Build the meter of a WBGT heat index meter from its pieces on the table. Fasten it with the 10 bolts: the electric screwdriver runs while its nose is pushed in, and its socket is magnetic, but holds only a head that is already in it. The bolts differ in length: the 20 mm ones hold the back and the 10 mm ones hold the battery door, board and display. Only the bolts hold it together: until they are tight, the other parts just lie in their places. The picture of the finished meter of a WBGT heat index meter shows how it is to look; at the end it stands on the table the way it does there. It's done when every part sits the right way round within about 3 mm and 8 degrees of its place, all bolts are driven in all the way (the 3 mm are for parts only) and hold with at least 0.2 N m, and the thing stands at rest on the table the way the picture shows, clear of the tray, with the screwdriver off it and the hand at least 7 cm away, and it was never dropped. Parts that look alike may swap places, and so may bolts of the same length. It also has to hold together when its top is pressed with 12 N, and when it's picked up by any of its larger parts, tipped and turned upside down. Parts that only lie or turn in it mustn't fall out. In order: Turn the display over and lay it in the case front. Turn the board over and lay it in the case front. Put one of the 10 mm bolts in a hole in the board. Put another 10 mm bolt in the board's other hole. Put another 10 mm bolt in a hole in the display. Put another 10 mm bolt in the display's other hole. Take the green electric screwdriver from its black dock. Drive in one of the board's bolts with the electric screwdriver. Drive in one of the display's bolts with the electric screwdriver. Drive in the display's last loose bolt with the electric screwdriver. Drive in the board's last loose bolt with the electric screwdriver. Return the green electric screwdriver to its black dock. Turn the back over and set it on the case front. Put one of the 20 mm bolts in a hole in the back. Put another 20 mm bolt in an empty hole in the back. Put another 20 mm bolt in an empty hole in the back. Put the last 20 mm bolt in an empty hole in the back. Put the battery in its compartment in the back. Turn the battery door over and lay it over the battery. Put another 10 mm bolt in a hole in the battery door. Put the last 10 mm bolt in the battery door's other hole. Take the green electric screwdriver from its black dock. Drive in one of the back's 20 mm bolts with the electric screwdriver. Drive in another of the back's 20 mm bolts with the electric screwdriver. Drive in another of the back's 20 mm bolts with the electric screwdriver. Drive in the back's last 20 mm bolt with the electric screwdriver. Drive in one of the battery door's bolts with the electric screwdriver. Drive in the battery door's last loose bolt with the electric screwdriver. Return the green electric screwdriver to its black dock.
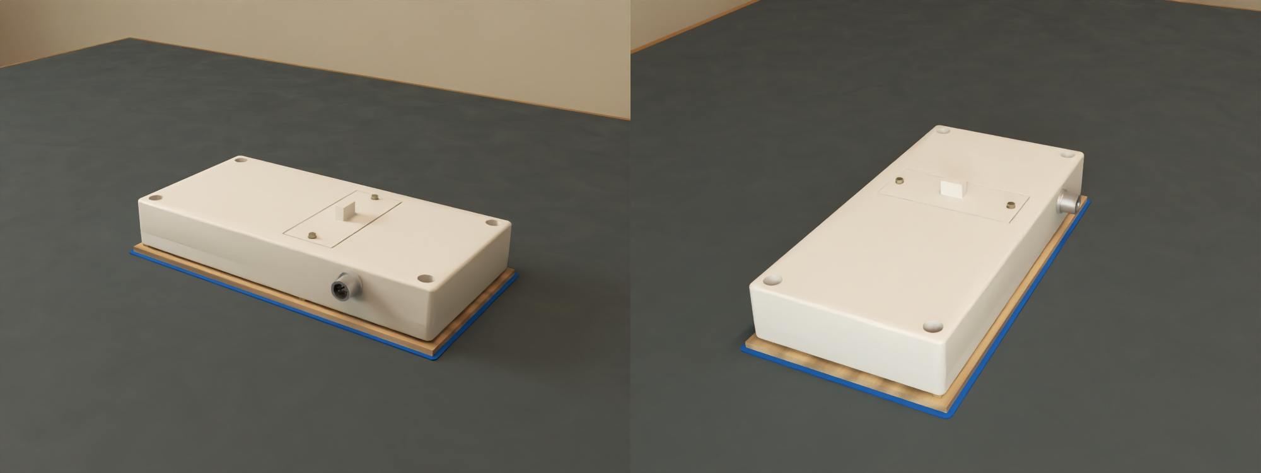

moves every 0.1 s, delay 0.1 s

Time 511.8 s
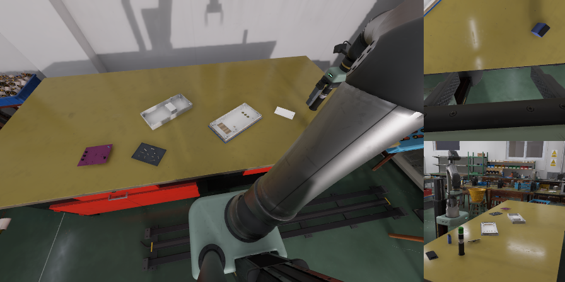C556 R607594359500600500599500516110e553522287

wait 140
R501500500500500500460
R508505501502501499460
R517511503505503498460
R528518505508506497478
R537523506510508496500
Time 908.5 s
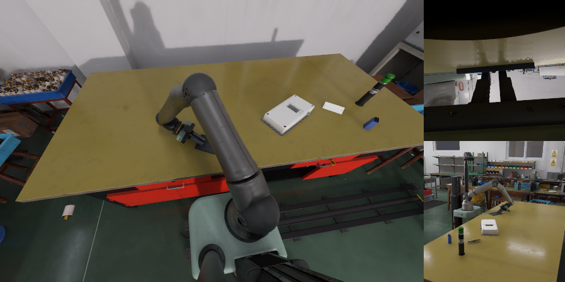C556 R488659354584544468536500593006e491567338

hold
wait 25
R500496500
R499488500
R504478500501502502500
R511471501502504504500
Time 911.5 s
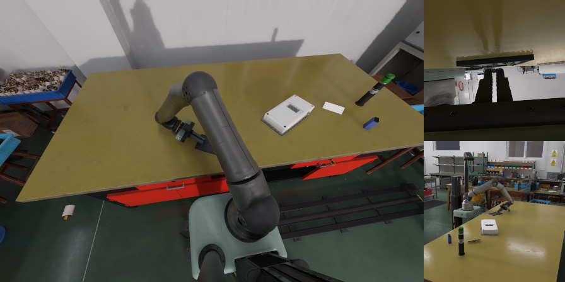C556 R488655354584544468536500593006e491565337

R523475503503508507500
R535486505505513510500
R543493506506515512500
R544494505507516513500
R544493504509516512500
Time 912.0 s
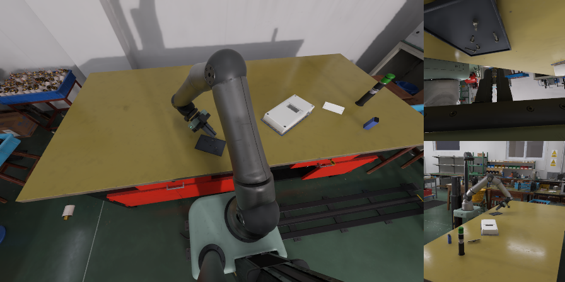C556 R505646356567561457555500584006e508549332

R544493505510516511500
R544493505510516511500
R544494507510515511500
R544495508511515510500
R544495509512516508500
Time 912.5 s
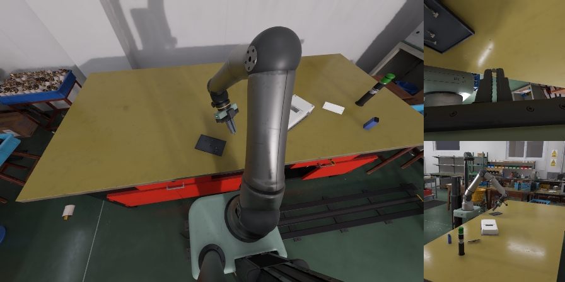C556 R532642360534582455579500561006e532534320

R544493508513516508500
R544493508513515507500
R544493508513515506500
R544493510514516506500
R546492510514516505500
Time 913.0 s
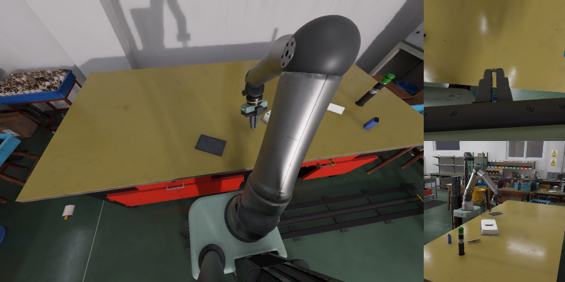C556 R555638364513594468593500537006e541529311

R546493510514515504500
R546492509515515503500
R547491508515516502500
R547491509515516501500
R546491510515516500500
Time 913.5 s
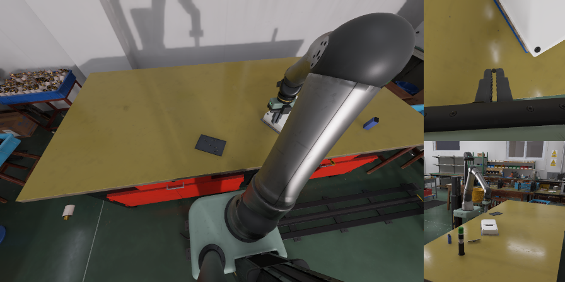C556 R583633369500600497600500505006e551526301

R542496509513514500500e515500492
R535506507511512499500
R523516504508508499500
R509521501
R502520500
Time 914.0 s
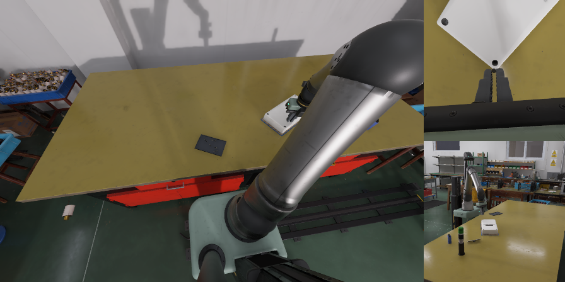C556 R599636372502599514599500486006e557527300

R500516500
R499510500
hold
hold
hold
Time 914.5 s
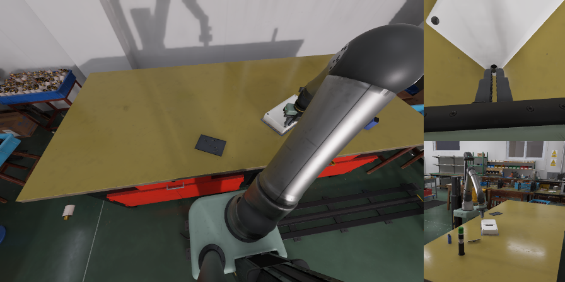C556 R599642372502599514599500487006e559529303

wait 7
R500502500
R500506500
R499509501
R499510501
R500507501
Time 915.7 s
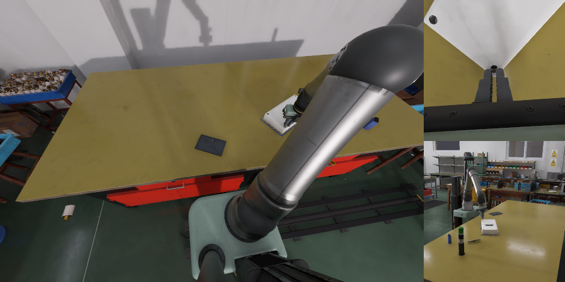C556 R599644372502599513599500487006e560530304

R500503500
hold
R500500500
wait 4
R500502500
R501503500
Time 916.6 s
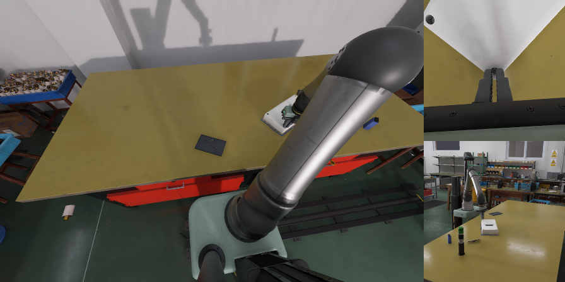C556 R599646373502599514599500487006e561531305

R501503500
R500503500
R500503500
R500503500
R500503500
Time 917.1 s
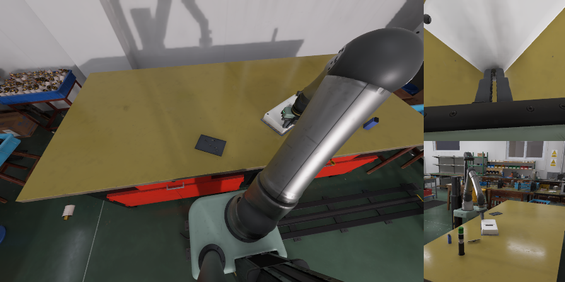C556 R599648373502599514599500487006e561531306

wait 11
Re498501503
hold
hold
R500502500
R500501500
hold
R500501500500500500515
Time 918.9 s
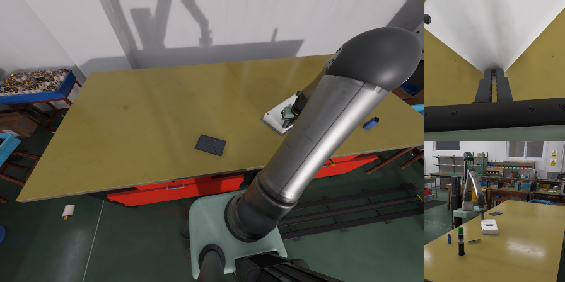C556 R599648373502599514599500487006e560531306

R500501500500500500507
hold
hold
hold
R501497500
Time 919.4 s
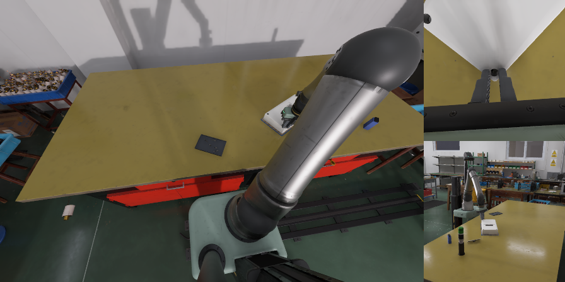C556 R599648373502599513599500487013e561531306

R501493500
R500489499
R500485499
R500481500
R500480501
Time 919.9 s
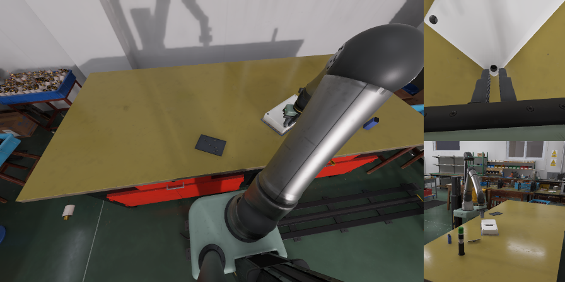C556 R599642372502599514599500487013e559530304

R499487500
hold
hold
R500500500
hold
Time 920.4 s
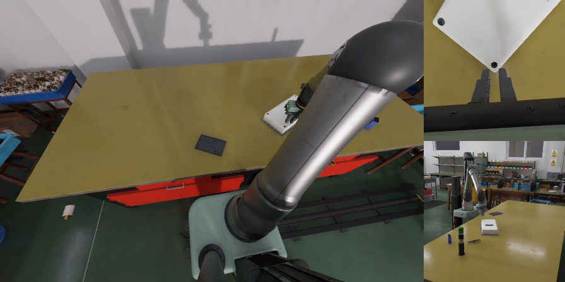C556 R599638372502599513599500487013e557528302

hold
hold
hold
hold
hold
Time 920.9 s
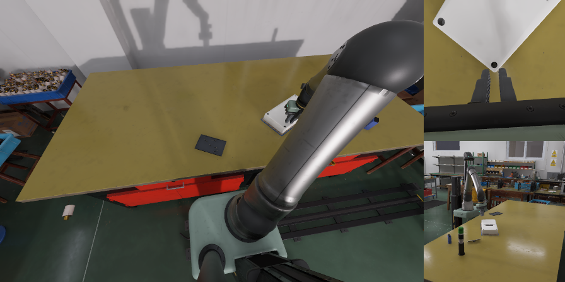C556 R599638372502599514599500487013e557528302

hold
hold
hold
hold
hold
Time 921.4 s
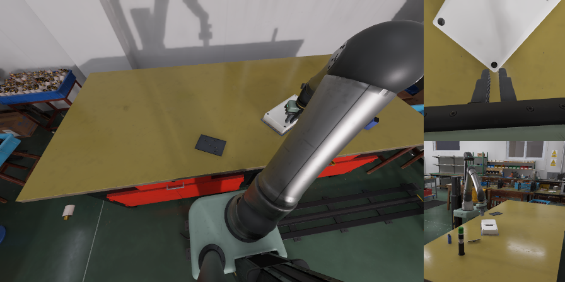C556 R599638372502599514599500487013e557528302

hold
hold
hold
hold
hold
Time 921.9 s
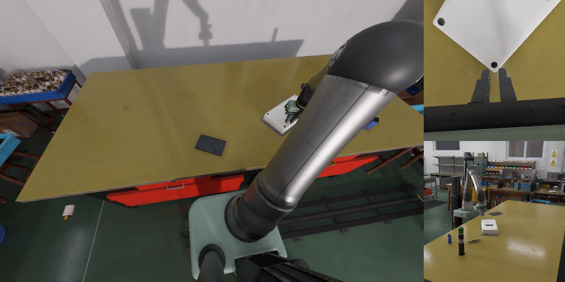C556 R599638372502599514599500487013e557528302

hold
hold
hold
hold
hold
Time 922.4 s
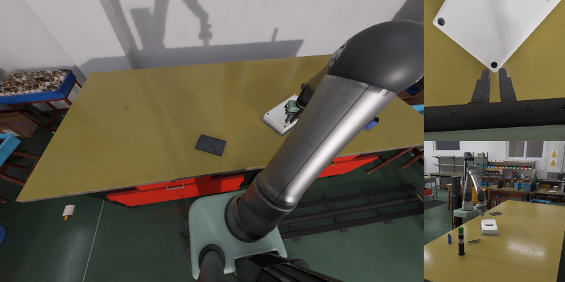C556 R599638372502599514599500487013e557528302

hold
hold
hold
hold
hold
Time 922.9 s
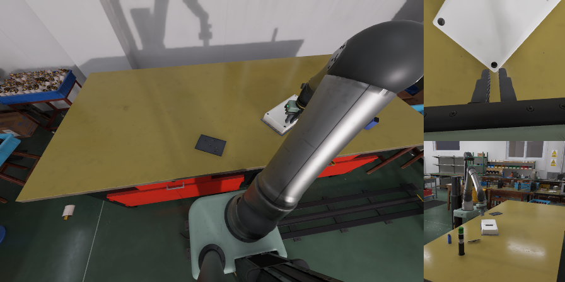C556 R599638372502599514599500487013e557528302

hold
hold
hold
hold
hold
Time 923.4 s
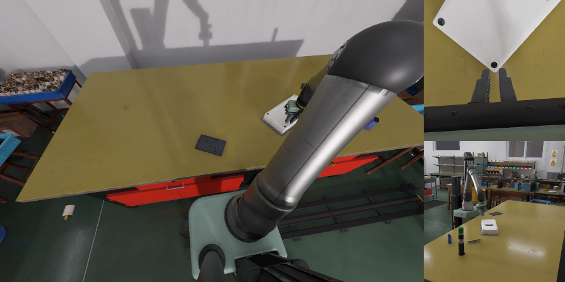C556 R599638372502599514599500487013e557528302

hold
hold
hold
hold
hold
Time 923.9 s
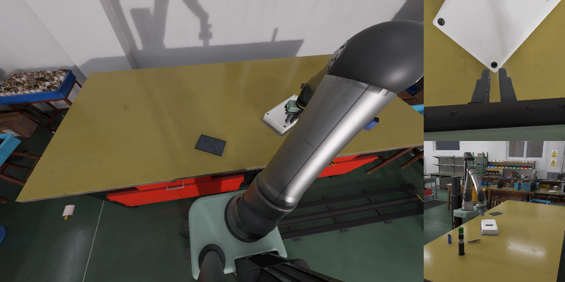C556 R599638372502599514599500487013e557528302

hold
hold
hold
hold
hold
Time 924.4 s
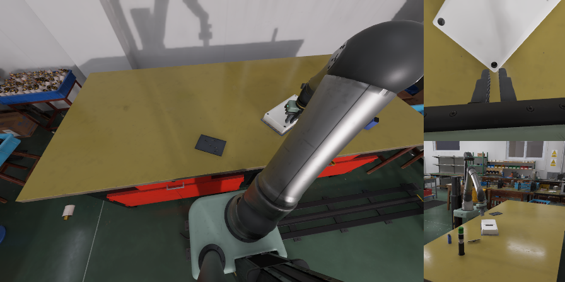C556 R599638372502599514599500487013e557528302

hold
hold
hold
hold
R495500500498499500500
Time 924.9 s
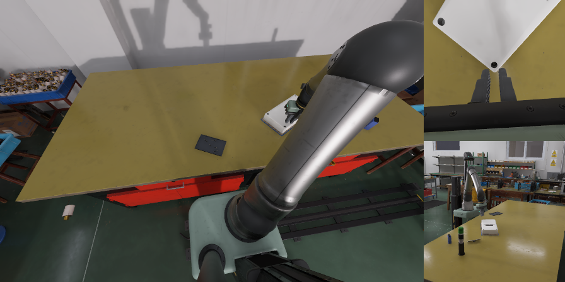C556 R599638372502599514599500487013e557528302

R485501498495496501500
R471503497491493501500
R459504496487490501500
R452506494485489500500
R450506492484488500500
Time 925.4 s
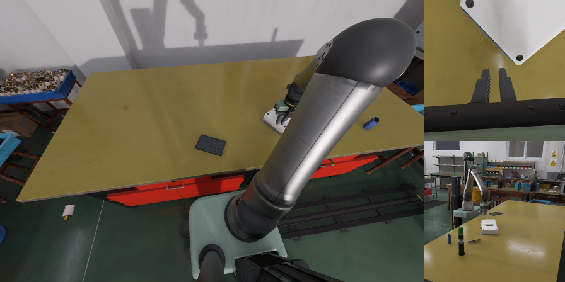C556 R584639371500600498600500499013e554528304

R449506490483488499500
R450504490483488498500
R451503491484488498500
R452502492484488497500
R452503493484487496500
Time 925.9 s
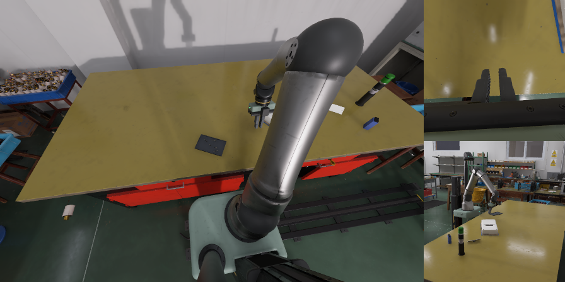C556 R557642366507595468598500522013e544530312

R452503493485487496500
R453503493485488495500
R453502493485488494500
R453502493485488493500
R453501492485488492500
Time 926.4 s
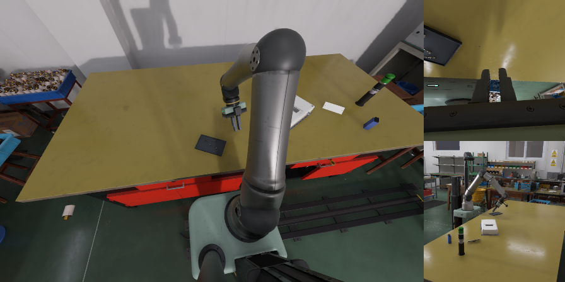C556 R530643362527580447590500544013e532537324

R454501494486488492500
R454501496487488492500
R454501497487488491500
R455500497487488490500
R459504497488489490500
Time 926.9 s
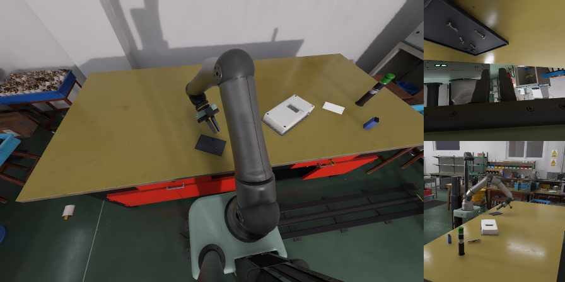C556 R504644360552558438577500564013e513550335

R466512497491491491500
R477520498494493494500
R489524499
R498522500
R501517500
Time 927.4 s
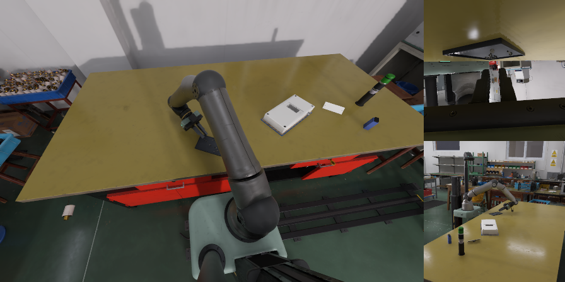C556 R491652359566544439568500573013e498566342

R500511500
R500506500500500500500
hold
hold
hold
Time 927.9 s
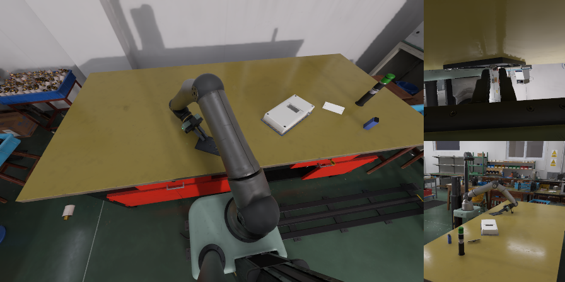C556 R491657359566544439568500573013e497570343

hold
hold
hold
hold
hold
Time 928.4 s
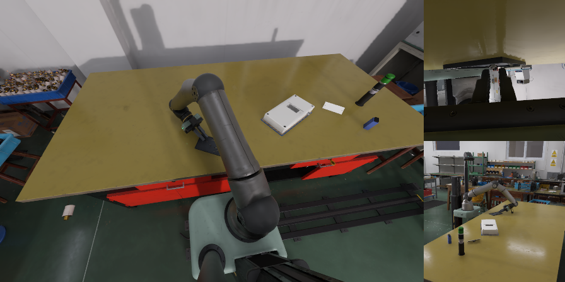C556 R491657359566544439568500573013e497570343

hold
hold
hold
R500501500
R500502500
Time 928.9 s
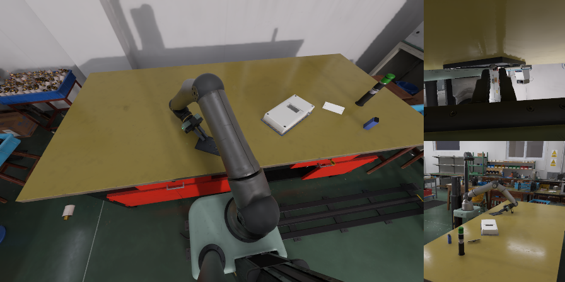C556 R491657359566544439568500573013e497570343

R500502500
R500502500
R500502500
R500503500
R499503500
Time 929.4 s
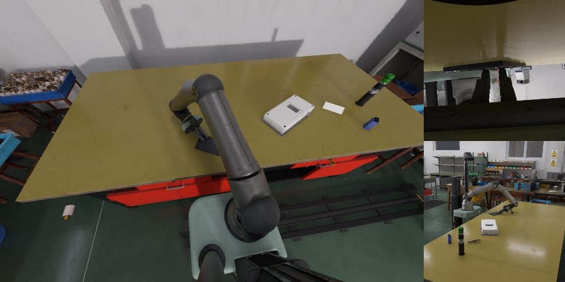C556 R491658359566544439568500573013e497570343

R499502500
R500502500
R500502500
R500502500
R500503500
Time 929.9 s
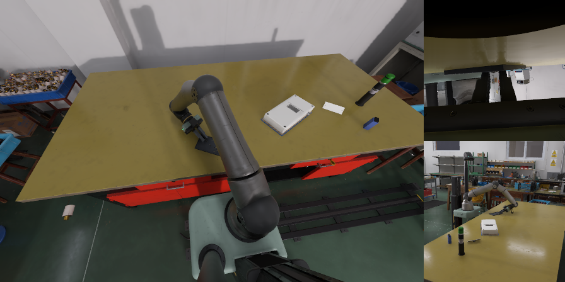C556 R491659359566544439568500573013e496571344

hold
hold
R500502499
hold
hold
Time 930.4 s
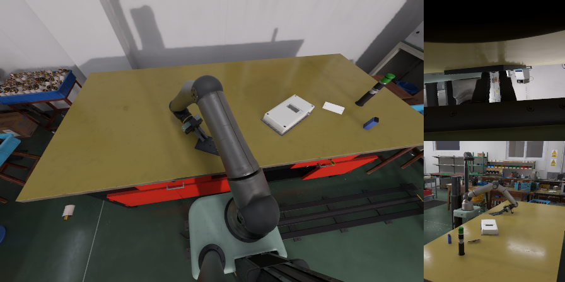C556 R491659359566544439568500573013e496572344

R500502500
hold
hold
Re491498495
hold
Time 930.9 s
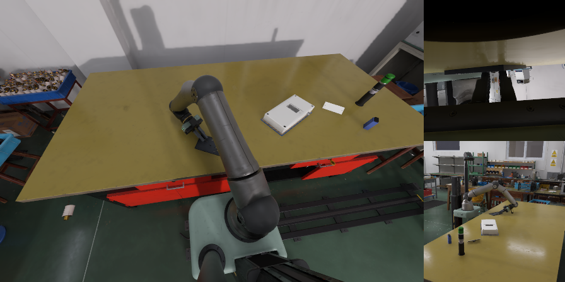C556 R491659359566544439568500573013e496572344

hold
hold
hold
hold
R500502500500500500487
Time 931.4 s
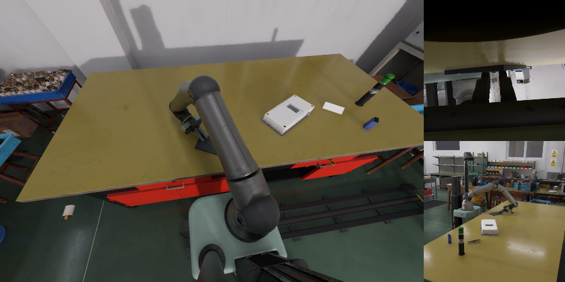C556 R491659359566544439568500573013e494571343

hold
R500501500
R500501500501500501500
hold
hold
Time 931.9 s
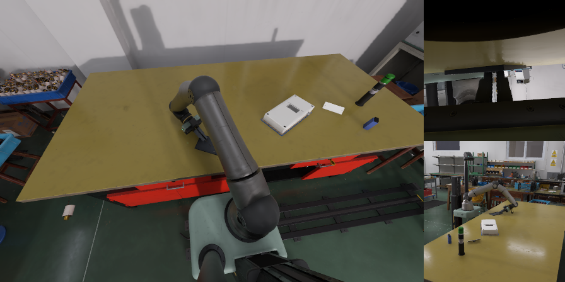C556 R491659359566544439568500573006e494571343

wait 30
R500498500
R500490500
R503481501502501500500
R511472504506503499500
R522472509512505498500
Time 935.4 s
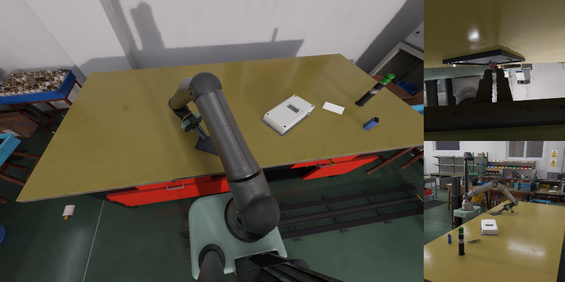C556 R493651360565546440570496572006e496564340

R533481514520508497500
R542489517525512496500
R545491517527514497500
R545491517527515498500
R545491517526515498500
